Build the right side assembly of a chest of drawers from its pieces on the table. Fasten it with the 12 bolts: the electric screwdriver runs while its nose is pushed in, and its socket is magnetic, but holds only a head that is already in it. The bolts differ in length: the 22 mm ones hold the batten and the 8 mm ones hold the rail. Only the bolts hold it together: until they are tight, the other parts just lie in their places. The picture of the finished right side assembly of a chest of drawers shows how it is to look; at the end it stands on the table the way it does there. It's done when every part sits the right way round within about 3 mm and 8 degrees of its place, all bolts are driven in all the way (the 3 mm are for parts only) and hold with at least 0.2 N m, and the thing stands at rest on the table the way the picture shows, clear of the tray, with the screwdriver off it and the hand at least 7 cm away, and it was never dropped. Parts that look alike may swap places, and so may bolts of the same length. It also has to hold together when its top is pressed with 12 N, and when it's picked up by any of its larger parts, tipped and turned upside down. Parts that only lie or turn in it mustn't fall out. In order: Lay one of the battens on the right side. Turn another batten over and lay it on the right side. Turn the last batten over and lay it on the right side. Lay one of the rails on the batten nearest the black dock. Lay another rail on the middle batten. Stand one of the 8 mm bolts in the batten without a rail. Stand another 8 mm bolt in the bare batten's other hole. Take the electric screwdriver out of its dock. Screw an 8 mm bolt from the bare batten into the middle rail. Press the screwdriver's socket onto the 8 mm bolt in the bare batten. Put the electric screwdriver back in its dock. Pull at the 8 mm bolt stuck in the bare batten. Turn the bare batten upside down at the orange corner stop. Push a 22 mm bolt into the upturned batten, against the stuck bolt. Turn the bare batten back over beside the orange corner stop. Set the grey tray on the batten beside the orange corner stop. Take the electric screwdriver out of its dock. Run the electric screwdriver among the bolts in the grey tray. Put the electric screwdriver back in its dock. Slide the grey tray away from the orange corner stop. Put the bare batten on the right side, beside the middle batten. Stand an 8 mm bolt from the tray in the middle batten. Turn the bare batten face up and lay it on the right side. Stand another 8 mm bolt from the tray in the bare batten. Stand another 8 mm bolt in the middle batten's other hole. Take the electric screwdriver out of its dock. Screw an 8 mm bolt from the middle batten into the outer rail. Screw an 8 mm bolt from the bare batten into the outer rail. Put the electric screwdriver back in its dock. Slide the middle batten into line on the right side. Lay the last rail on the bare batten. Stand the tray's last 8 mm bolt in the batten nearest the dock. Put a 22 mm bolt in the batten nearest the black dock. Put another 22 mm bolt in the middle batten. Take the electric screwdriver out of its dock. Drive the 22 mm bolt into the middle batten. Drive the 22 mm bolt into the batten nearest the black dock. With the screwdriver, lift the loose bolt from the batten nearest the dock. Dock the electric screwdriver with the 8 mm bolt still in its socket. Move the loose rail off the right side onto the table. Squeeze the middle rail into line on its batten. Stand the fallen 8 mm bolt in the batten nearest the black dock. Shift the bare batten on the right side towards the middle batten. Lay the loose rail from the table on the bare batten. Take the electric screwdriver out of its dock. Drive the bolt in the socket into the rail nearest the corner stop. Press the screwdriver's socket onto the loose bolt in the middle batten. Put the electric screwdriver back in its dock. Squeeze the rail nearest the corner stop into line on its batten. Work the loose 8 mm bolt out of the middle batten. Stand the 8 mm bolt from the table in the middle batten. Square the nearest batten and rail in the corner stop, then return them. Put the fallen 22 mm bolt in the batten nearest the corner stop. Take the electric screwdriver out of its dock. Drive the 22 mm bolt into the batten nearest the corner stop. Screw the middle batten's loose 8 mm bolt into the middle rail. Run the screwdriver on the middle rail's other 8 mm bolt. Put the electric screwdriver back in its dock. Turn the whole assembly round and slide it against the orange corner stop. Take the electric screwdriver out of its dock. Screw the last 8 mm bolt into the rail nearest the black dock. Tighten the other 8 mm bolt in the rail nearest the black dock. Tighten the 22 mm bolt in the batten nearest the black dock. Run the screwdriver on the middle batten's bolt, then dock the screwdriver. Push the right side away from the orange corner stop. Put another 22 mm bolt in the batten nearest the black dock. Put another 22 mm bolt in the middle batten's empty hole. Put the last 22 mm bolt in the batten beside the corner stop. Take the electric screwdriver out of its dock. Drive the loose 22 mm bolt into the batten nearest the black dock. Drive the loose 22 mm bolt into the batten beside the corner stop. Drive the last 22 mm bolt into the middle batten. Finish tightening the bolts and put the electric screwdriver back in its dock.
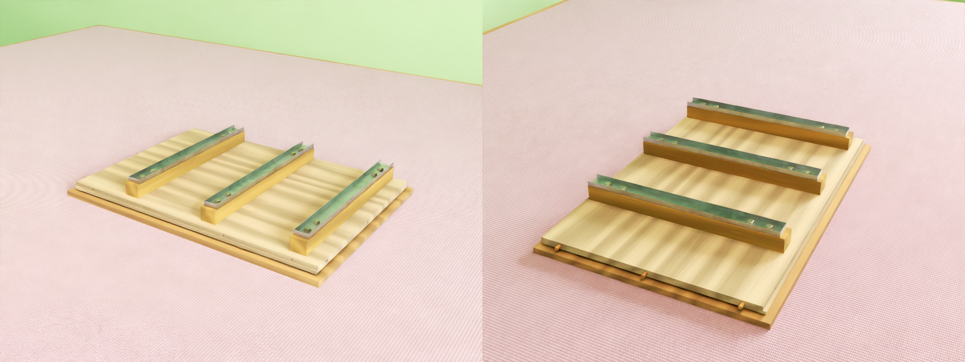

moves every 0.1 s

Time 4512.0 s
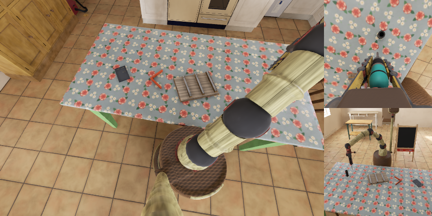C566 R668648376499600498525498403034e594552310

R538496497500502499500
R535499497
R531500497
R526501497
